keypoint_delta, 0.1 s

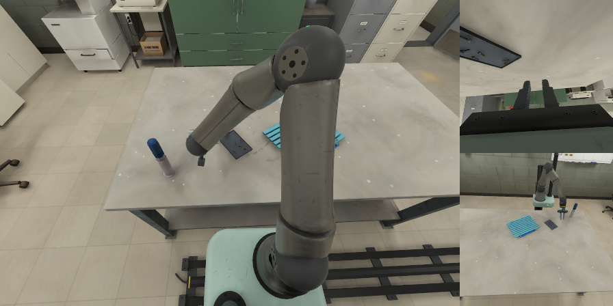R -92 575 509, 1 64 77, -100 0 1, 21. Base. Camera 670, 0 82 57, 100 0 0

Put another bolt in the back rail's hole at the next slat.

R502500500499499500499499500 B502463500
